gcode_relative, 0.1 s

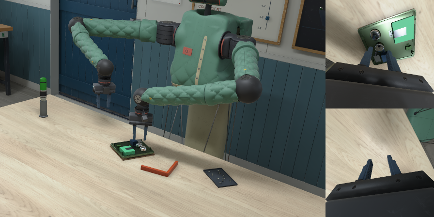R 561 -292 132, 1 0 -100, -87 50 -1, 43. L 635 18 72, -1 0 -100, 56 -83 -1, 40. Base. Camera 2083 1066 898, -79 -51 -35, -57 82 9

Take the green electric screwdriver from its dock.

T1 G91 G1 X-0.3 Y-0.8 Z3.6 A0.0 B0.0 C-0.3 S57.6
T2 G91 G1 X0.3 Y1.0 Z3.7 A-0.2 B0.0 C0.0 S29.6
